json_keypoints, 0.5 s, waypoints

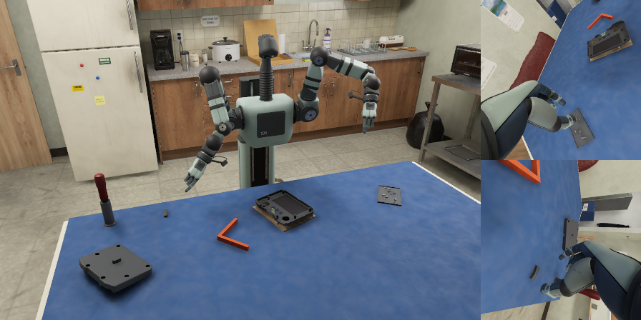R 397 -447 888, -27 -49 -83, 89 -45 -2, 37, tips 12 5 105, 13 73 105, 5 36 62, -8 34 55. L 411 331 1038, -1 0 -100, -87 49 1, 13, tips 13 -21 104, 13 -58 105, 6 -37 62, -8 -34 55. Base. Camera 1662 -554 1615, -87 22 -44, 26 96 -3
{"right": {"points": [429.2, -388.8, 987.5, 371.8, -434.3, 888.3, 422.6, -460.1, 887.1], "thumb": [12.4, 5.2, 104.6], "index": [12.9, 73.2, 105.5], "middle": [5.4, 36.2, 62.4], "ring": [-8.2, 34.2, 55.3]}, "left": {"points": [412.6, 331.0, 1158.1, 396.8, 339.3, 1038.3, 425.8, 322.8, 1037.9], "thumb": [12.5, -21.0, 104.5], "index": [12.6, -57.6, 105.3], "middle": [5.6, -36.5, 61.9], "ring": [-8.2, -33.6, 55.1]}, "base": [0.0, 0.0, 0.000]}

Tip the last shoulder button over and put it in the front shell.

{"right": {"points": [401.4, -435.1, 959.4, 361.4, -523.2, 882.9, 418.3, -528.6, 880.8], "thumb": [12.5, 5.0, 104.6], "index": [13.0, 73.4, 105.5], "middle": [5.4, 36.2, 62.5], "ring": [-8.2, 34.2, 55.4]}, "left": {"points": [412.7, 330.8, 1158.2, 396.7, 339.1, 1038.4, 425.9, 322.6, 1038.0], "thumb": [12.7, -21.4, 104.8], "index": [12.2, -57.8, 105.7], "middle": [5.6, -36.5, 62.0], "ring": [-8.2, -33.6, 55.2]}}
